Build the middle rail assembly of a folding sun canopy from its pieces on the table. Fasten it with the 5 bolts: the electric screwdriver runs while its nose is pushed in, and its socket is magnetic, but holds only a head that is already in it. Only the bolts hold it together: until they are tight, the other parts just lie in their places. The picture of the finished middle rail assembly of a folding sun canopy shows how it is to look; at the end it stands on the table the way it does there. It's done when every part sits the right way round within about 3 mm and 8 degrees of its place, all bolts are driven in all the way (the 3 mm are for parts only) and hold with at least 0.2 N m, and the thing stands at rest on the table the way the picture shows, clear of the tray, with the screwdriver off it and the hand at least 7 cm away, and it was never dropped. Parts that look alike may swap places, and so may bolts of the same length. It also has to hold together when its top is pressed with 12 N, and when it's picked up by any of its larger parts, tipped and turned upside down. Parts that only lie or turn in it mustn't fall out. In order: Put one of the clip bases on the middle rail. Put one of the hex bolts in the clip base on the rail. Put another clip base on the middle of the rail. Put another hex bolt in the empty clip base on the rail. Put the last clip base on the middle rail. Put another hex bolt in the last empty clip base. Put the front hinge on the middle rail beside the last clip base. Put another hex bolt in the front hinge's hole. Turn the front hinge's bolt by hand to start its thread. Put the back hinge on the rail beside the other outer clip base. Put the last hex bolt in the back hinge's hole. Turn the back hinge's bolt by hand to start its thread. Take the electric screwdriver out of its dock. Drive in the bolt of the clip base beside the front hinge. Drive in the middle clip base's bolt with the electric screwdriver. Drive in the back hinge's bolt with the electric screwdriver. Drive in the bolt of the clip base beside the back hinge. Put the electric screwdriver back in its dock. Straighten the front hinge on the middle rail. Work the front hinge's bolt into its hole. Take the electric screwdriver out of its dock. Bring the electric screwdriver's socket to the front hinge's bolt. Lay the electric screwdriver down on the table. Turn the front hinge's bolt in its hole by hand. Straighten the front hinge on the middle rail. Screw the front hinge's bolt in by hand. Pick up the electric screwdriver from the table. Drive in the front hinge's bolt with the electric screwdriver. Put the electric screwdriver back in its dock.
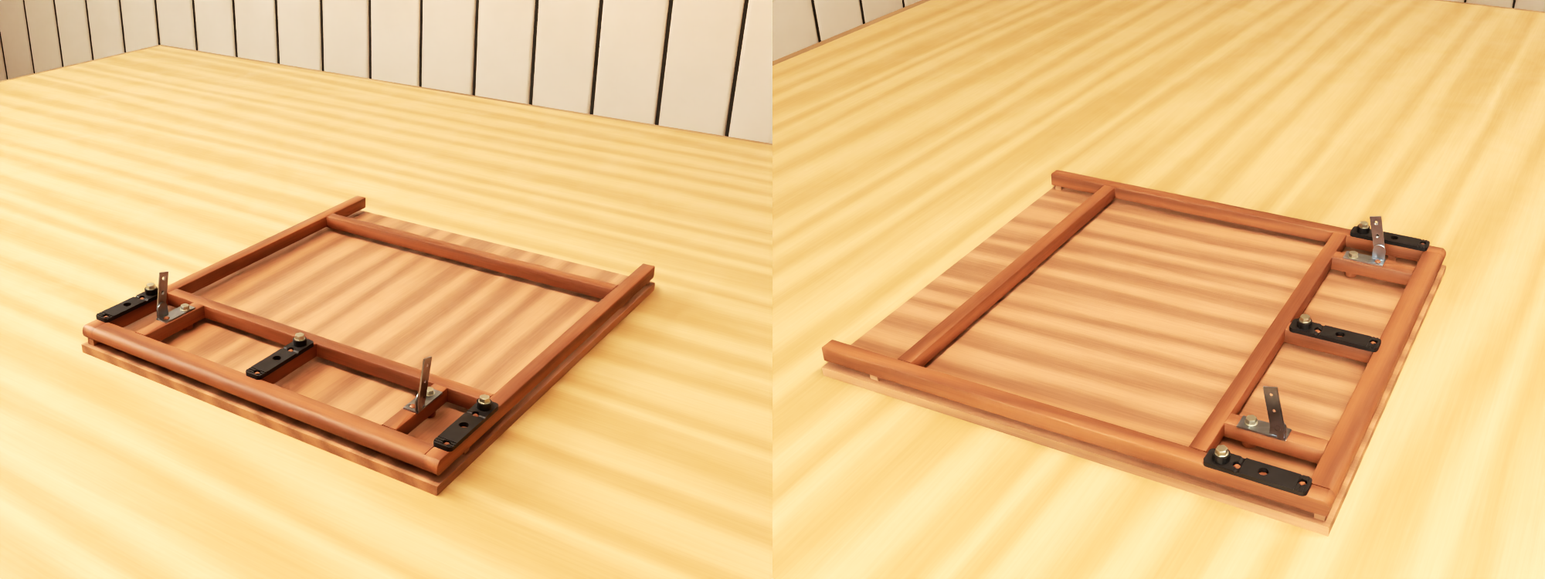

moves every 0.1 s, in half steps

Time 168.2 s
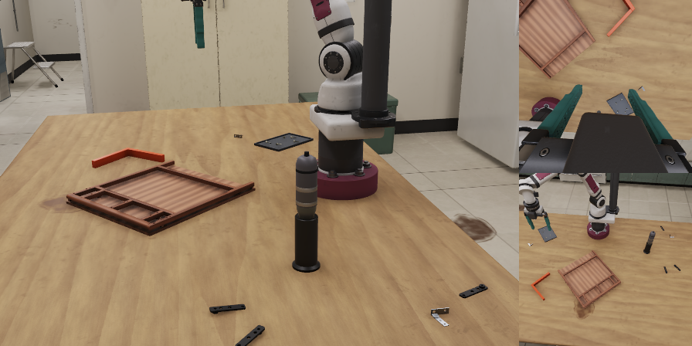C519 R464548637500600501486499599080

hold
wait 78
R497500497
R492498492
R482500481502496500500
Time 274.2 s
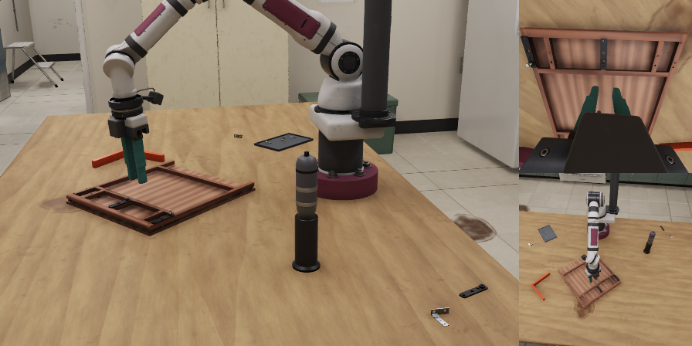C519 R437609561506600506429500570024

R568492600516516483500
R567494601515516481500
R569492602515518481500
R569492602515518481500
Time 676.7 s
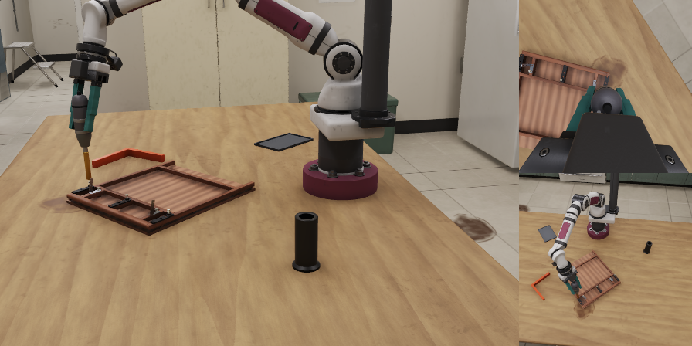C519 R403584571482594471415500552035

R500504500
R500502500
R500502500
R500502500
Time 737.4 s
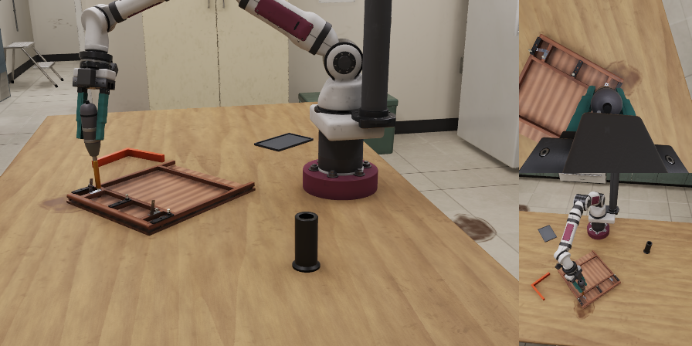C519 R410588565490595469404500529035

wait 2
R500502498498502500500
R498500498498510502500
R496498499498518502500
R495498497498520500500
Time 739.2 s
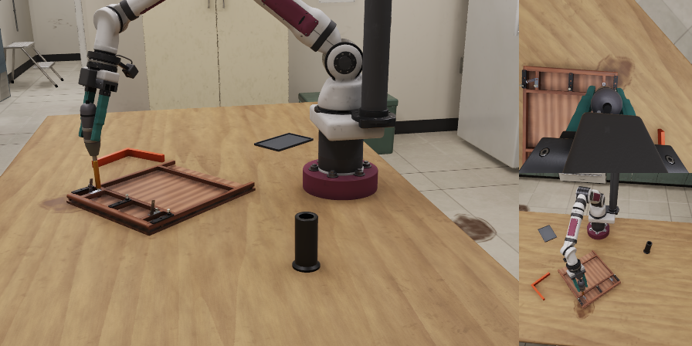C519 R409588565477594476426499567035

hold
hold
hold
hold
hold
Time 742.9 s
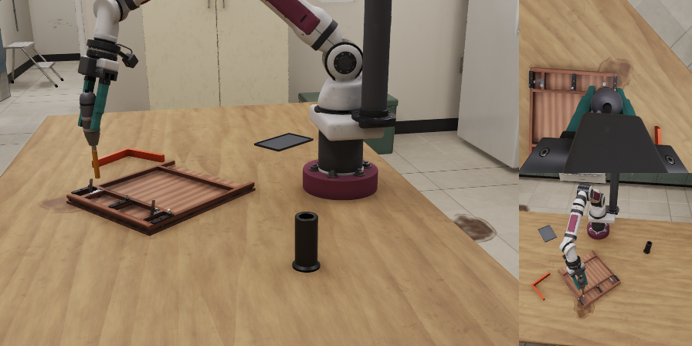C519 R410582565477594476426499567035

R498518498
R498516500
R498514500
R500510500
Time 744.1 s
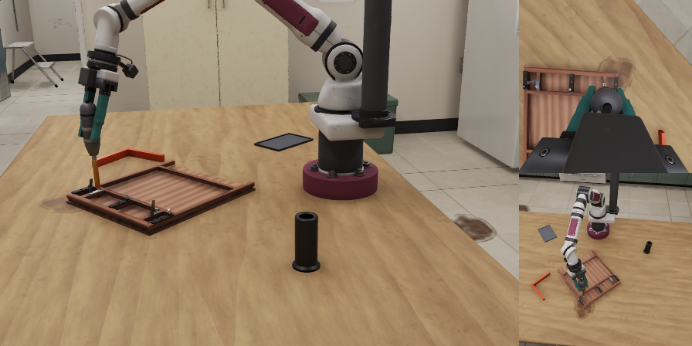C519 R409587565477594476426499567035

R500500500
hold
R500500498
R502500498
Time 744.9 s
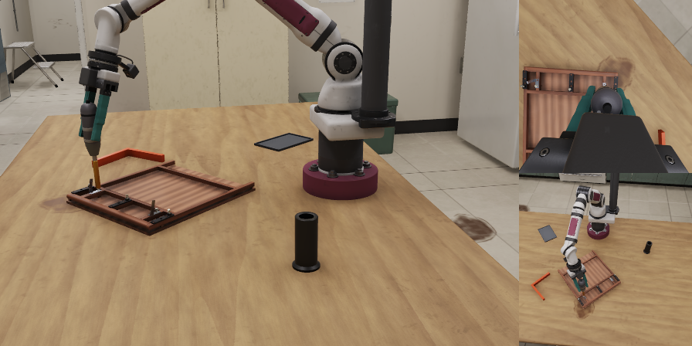C519 R409587565477594476426499567035

R496502499
R497502497
R499502496
R501502496
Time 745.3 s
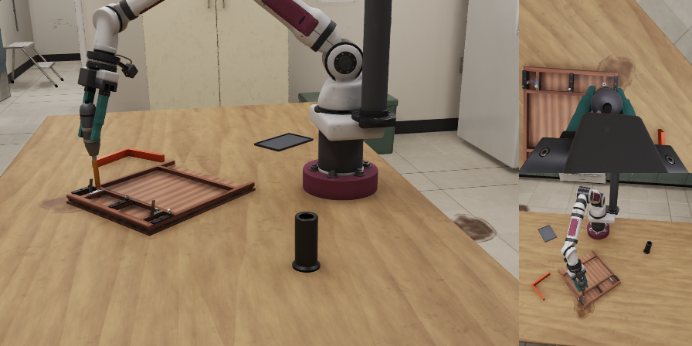C519 R409587565477595477426499567035

R501504496
hold
hold
R500502500
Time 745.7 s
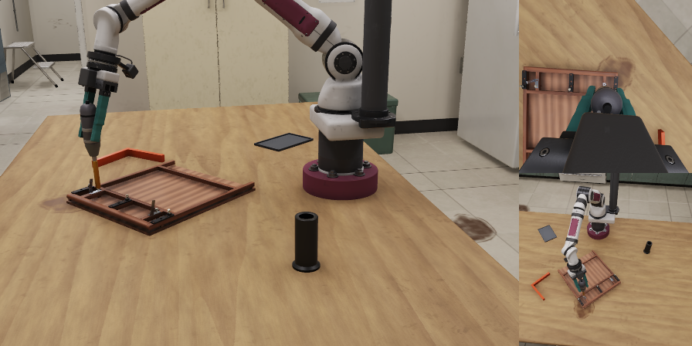C519 R409588565477595477426498567035

hold
hold
hold
hold
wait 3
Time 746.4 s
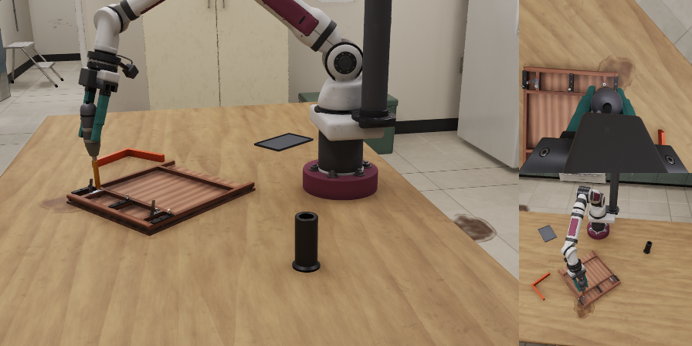C519 R409587565477594476426499567035

hold
hold
hold
hold
hold
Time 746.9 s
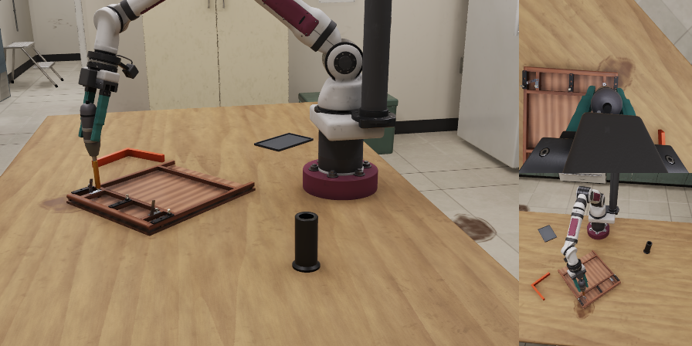C519 R409587565477594476426499567035

hold
R498502500498506500500
R498502502498514500500
R498500502500518502500
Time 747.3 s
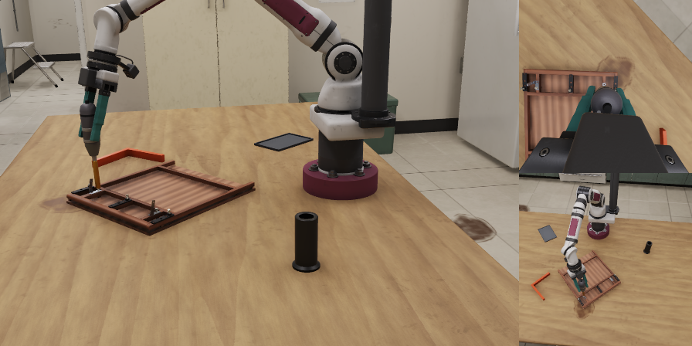C519 R409587565476594477429499570035

R498500500500520502500
R500502498500520502500
R500502498498520502500
R502500498498520500500
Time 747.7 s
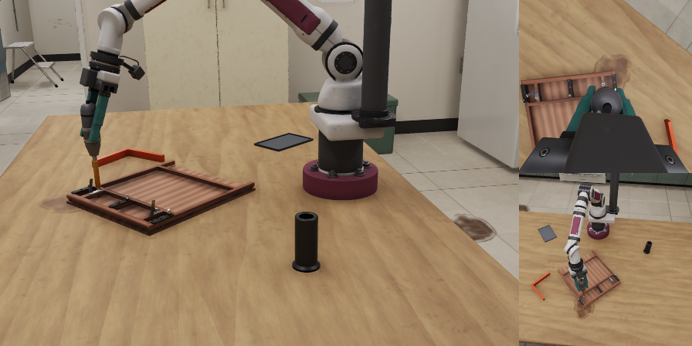C519 R409587565472594481440498580035

R502500500498520500500
R500502502498520500500
R499502504498520500500
R498502502500520500500
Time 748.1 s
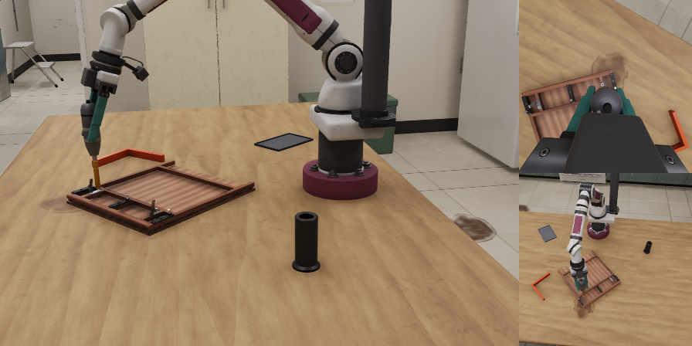C519 R409587565469594485452498588035

R496502501500520500500
R496502499500514500500
R500502498
hold
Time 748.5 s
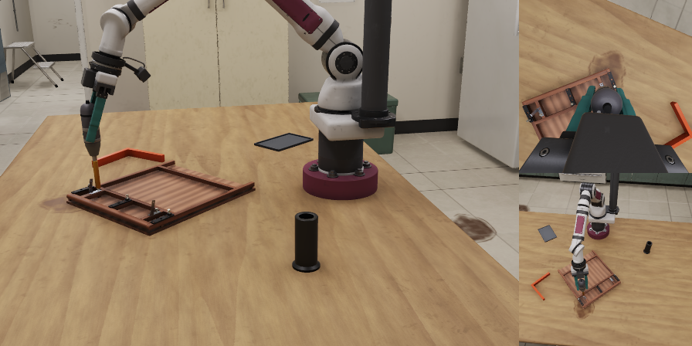C519 R409587566468594489461497592035

R500502498
hold
hold
hold
hold
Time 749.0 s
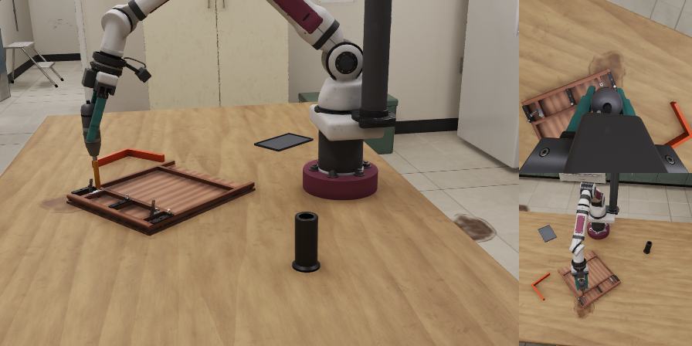C519 R409587565467594489461497592035

hold
hold
hold
hold
hold
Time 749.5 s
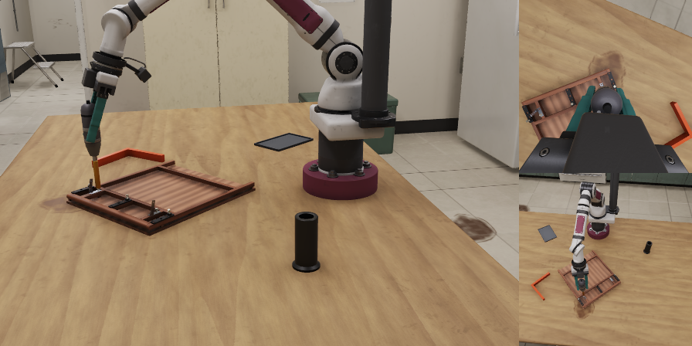C519 R409587565467594489461497592035

hold
hold
hold
R498502498498494500500
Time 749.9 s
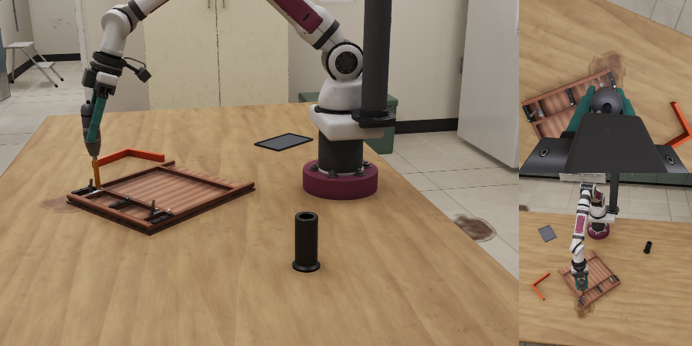C519 R409587565467594489461497592035

R498500498496486499500
R498498498496482499500
R499500496498480500500
R501500494500480500500
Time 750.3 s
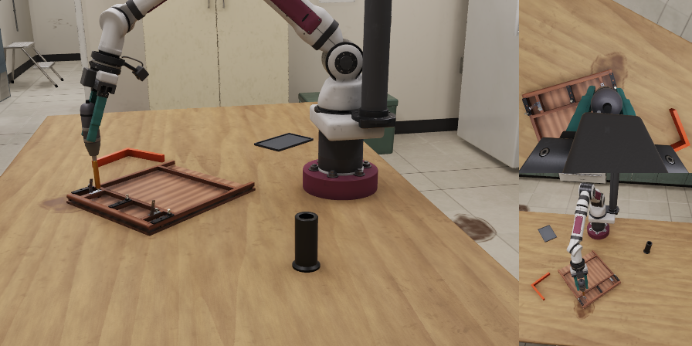C519 R409587565470594485451498587035

R503500495498480500500
R505502497498480500500
R504502501500480500500
R503502503500480498500
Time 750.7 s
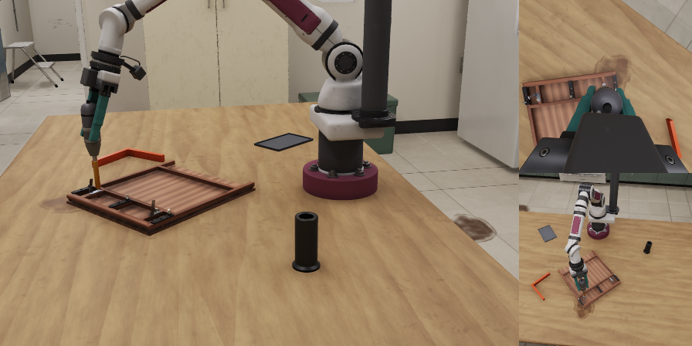C519 R409587565472594480439498579035

R501502504500480498500
R498504502500480498500
R496504499500480500500
R498504500500486500500
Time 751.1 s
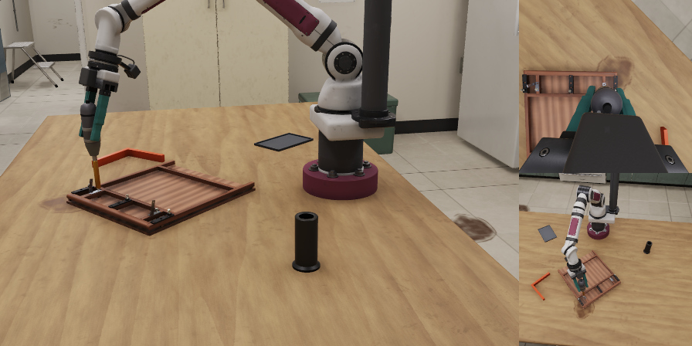C519 R409587565476594477428499569035

R502502498500494500500
R502502498500498500500
hold
hold
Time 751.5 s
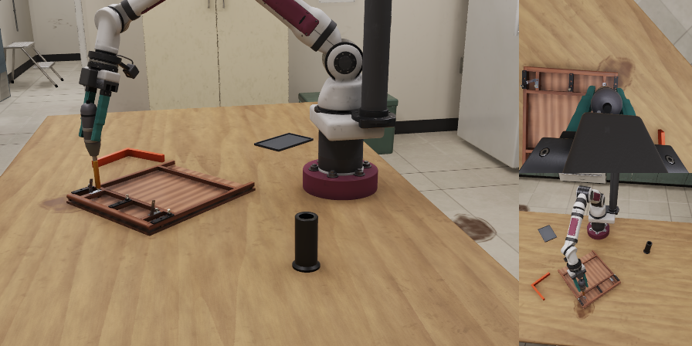C519 R409587565476594476426498567035

hold
hold
hold
hold
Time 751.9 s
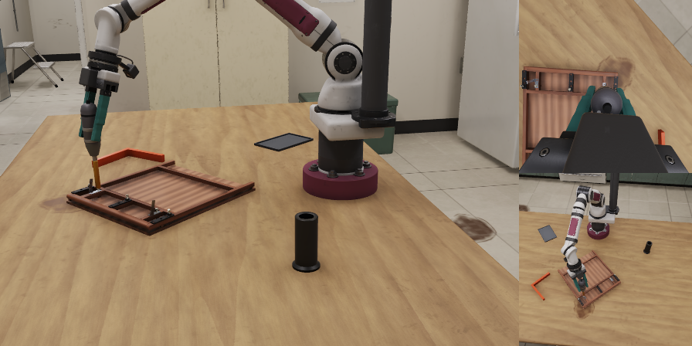C519 R409587565476594476426498567035

hold
hold
hold
hold
hold
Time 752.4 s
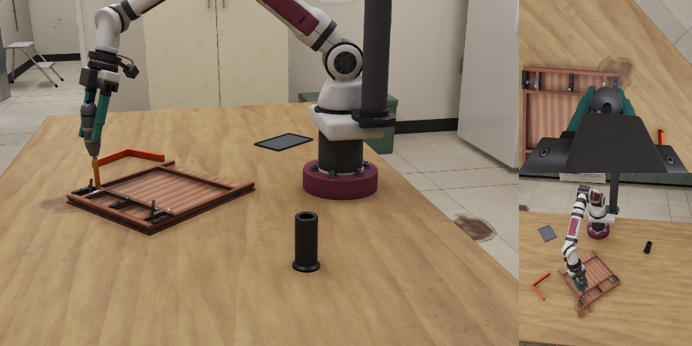C519 R409587565476594476426498567035

hold
hold
hold
R500498500
R500490500
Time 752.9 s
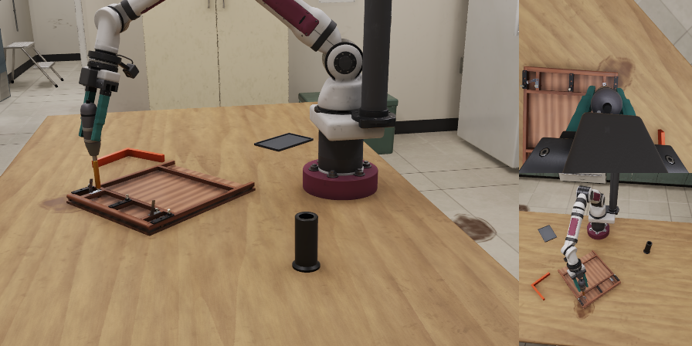C519 R409587565477594476426499567035

R500482500
R500472502
R500466502
R500468502
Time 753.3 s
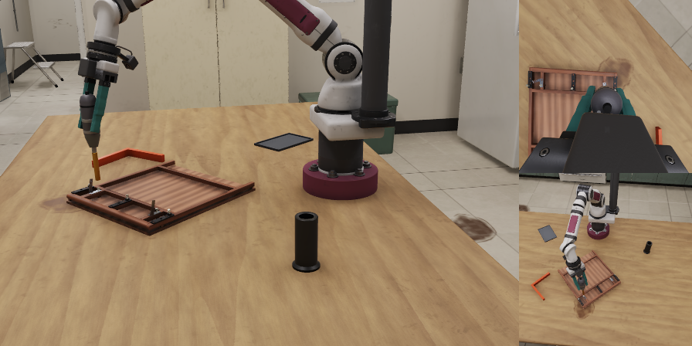C519 R410582565477594476426499567035

R500476500
R500486500
R500492500
hold
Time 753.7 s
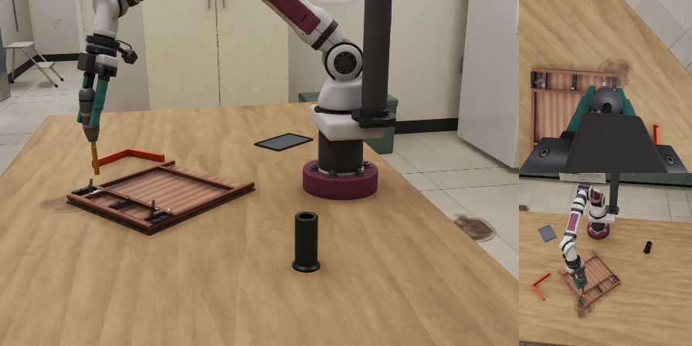C519 R409579565477594476426499567035

hold
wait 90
R505496497500498500500
R510494492500494500500
R522492483500488500500
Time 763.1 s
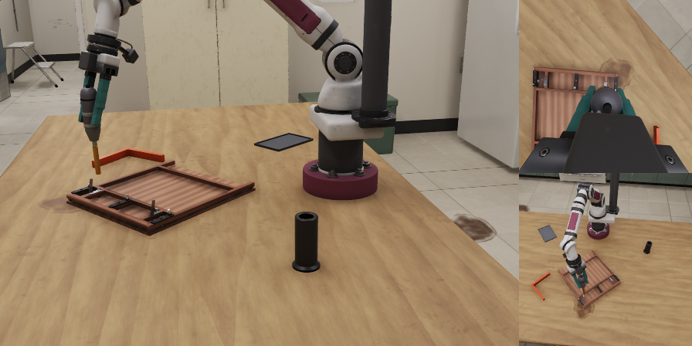C519 R411579564478594475424499565035

R538490470498480500500
R553492457498472500500
R566498445498466500500
R565506447498466500500
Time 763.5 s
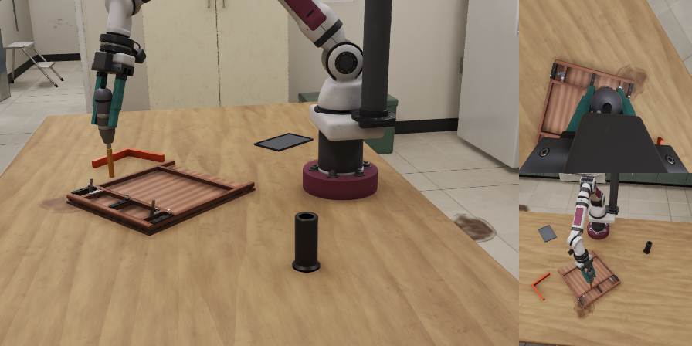C519 R422578554482594470412499548035

R555512457498472498500
R539512472498480498500
R522510485
R510506494498496500500
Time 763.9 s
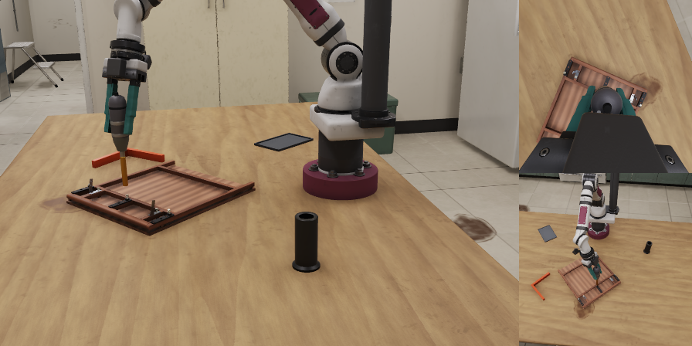C519 R429581549487594468407500538035

hold
hold
hold
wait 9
R500502500
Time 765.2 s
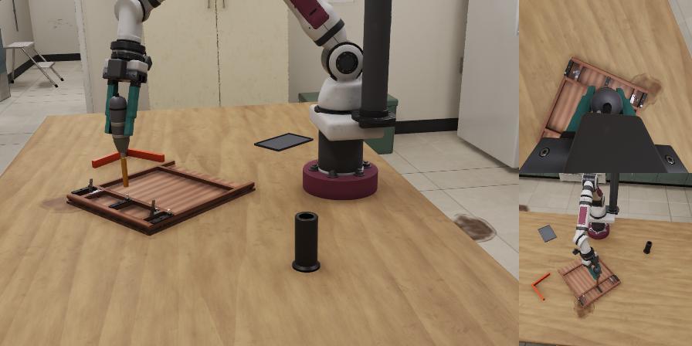C519 R429581549487594467407500537035

R500508502
R500512500
R500512500
R500510500
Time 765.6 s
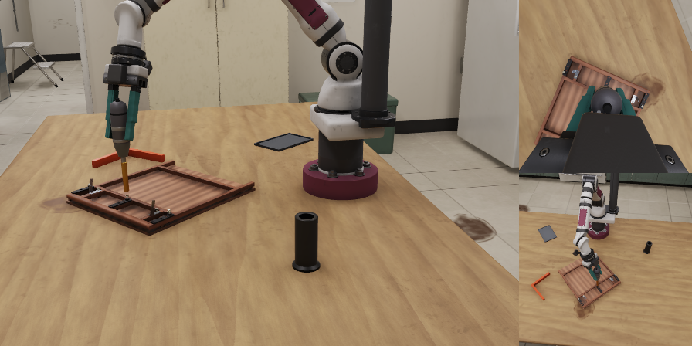C519 R429584549487594467407500537035

R500506502
R500504500
R500502500
R500502500
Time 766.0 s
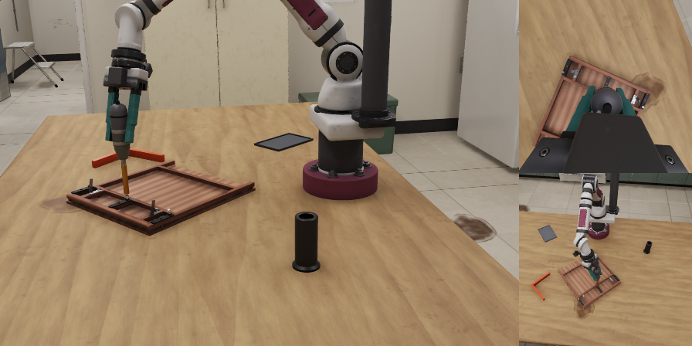C519 R429585549487594467407500537035

hold
hold
R502500500
hold
R500500500
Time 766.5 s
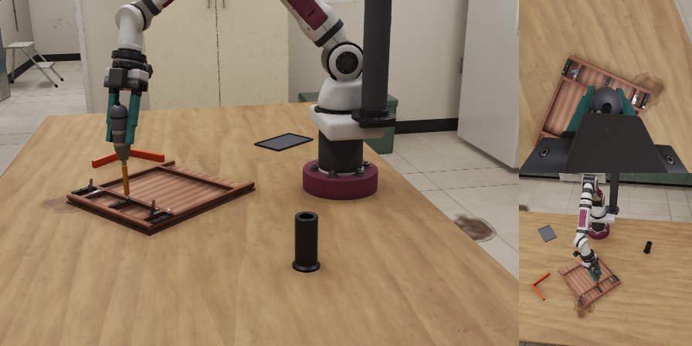C519 R429586549487594467407500537035

hold
R498500502
R498500500
R500500498
hold
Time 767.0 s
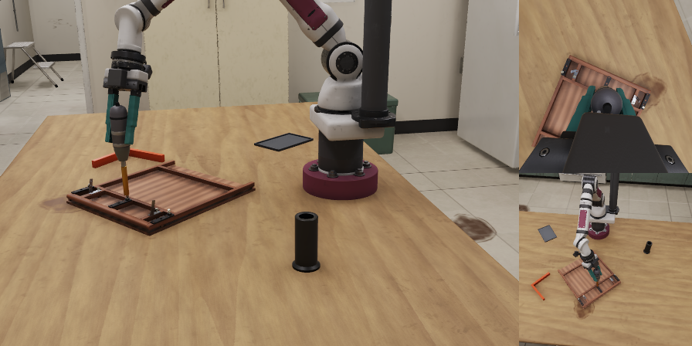C519 R429586549487594468407500537035

R502500498
R502502500
R502502502
R499502504
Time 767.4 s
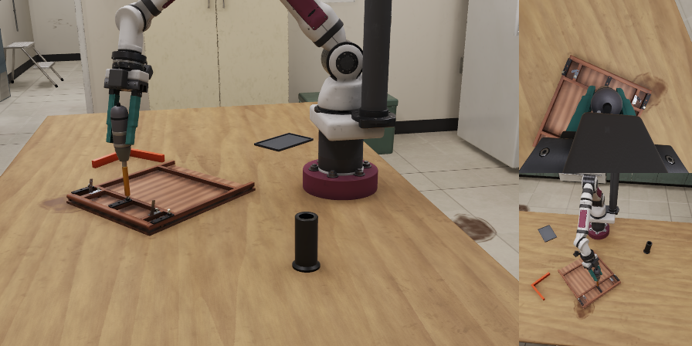C519 R430586549487594467407500537035

R497502503
R496502501
R496502499
hold
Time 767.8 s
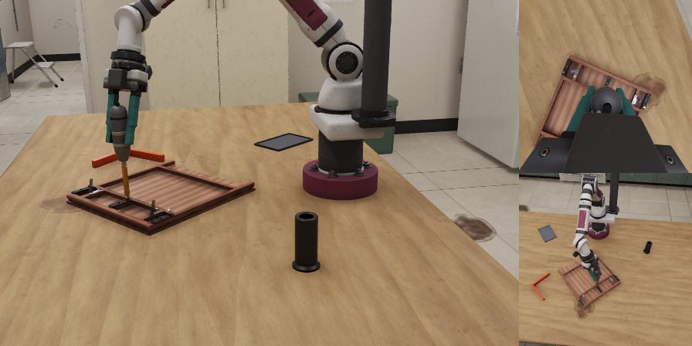C519 R429586549488594467407501537035

R500502500
R500502500502500502500
hold
hold
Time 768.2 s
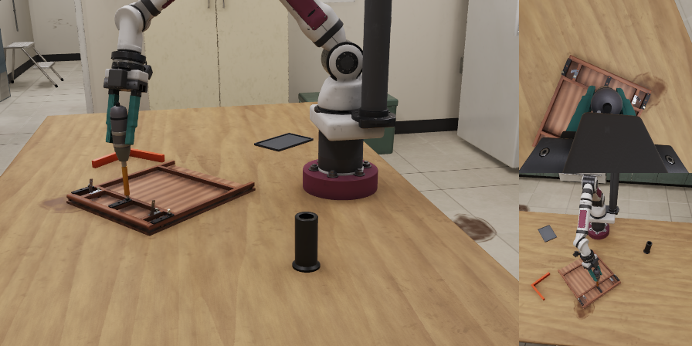C519 R429586549487594467407500537035

hold
hold
hold
hold
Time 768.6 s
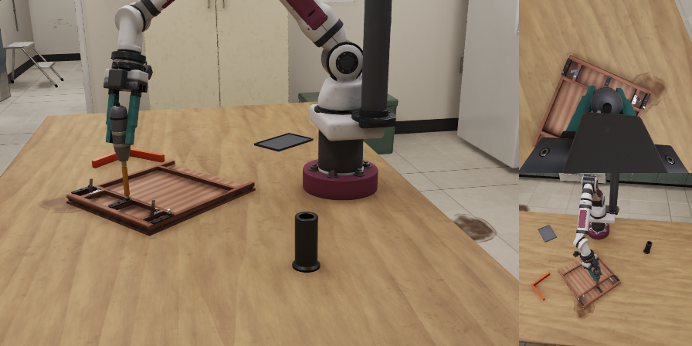C519 R429586549487594467407500537035

hold
hold
hold
hold
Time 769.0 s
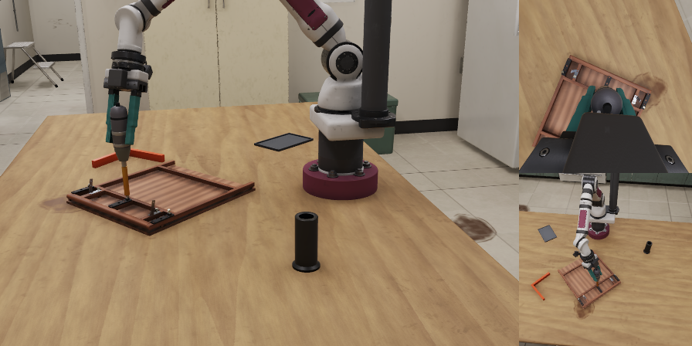C519 R429586549487594467407500537035

hold
hold
hold
R500502500502494500500
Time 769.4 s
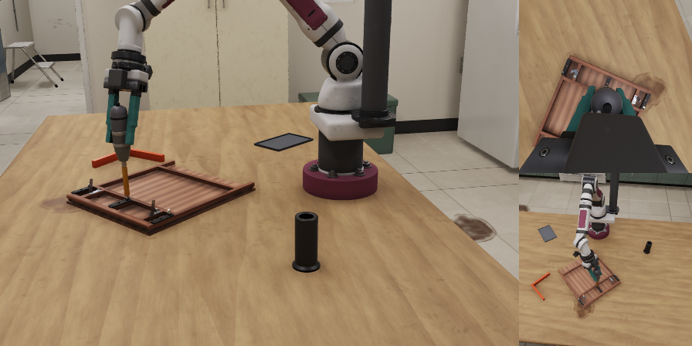C519 R429586549487594467407500537035

R498502502502486500500
R498502500500480502500
R500502498502480502500
R501502496502480502500
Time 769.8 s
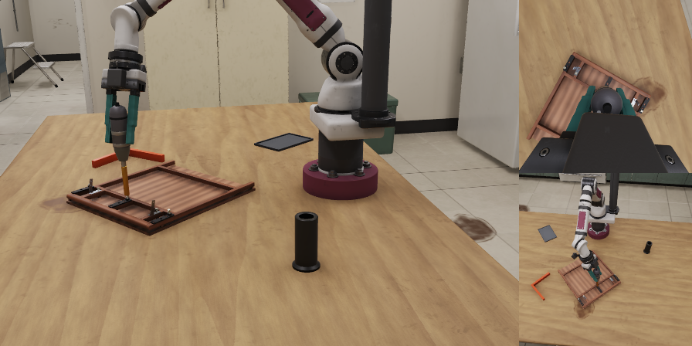C519 R429586549491594466404501526035

R505502497500480502500
R504502499500480502500
R504502501500480502500
R502502502500478502500
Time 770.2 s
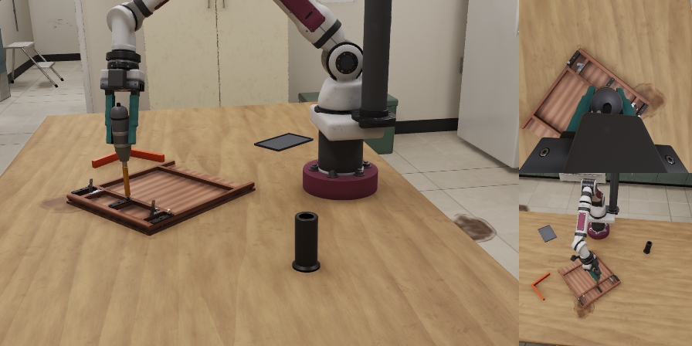C519 R430586549496594465401500512035

R500502502500480500500
R500500502500480500500
R498500500500480500500
R498500498500486500500
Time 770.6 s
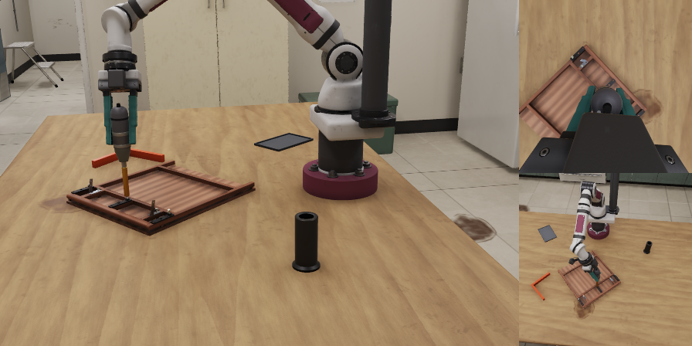C519 R430586549501594465400500497035

R500500498
hold
hold
R500500500500500500500
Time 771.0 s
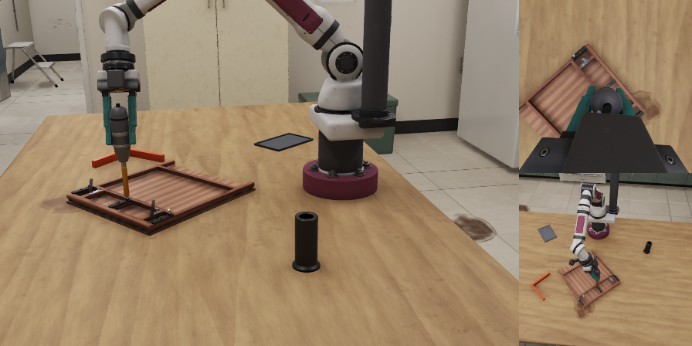C519 R430586549502594465400500495035

hold
hold
hold
hold
hold
